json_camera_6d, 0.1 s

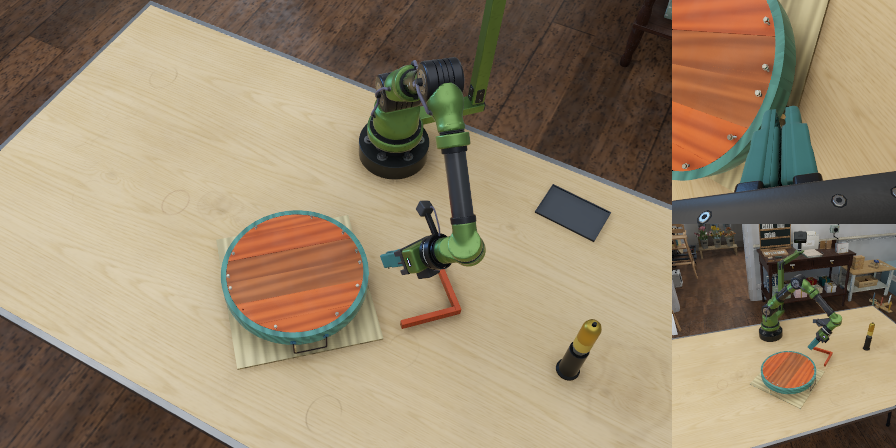R 111 72 1590, -59 14 80, 73 -32 60, 6. Camera 1468, -1 -56 -83
{"arm": {"position": [0.111, 0.072, 1.590], "rotation": [-0.339, -0.937, -0.091, 0.732, -0.323, 0.600], "gripper": 0.006}}

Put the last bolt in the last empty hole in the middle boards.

{"arm": {"position": [0.061, 0.083, 1.576], "rotation": [-0.363, -0.905, -0.221, 0.668, -0.418, 0.616], "gripper": 0.000}}
